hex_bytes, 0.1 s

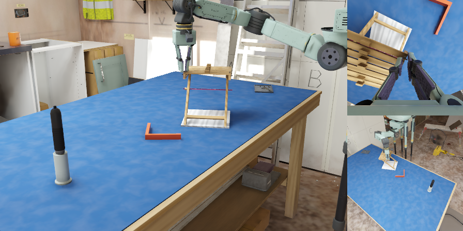R 38 303 1529, -1 100 3, -97 0 -25, 12. Base. Camera 529, 0 32 95, 100 1 0

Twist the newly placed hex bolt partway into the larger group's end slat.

800800800800800800FFF800800800
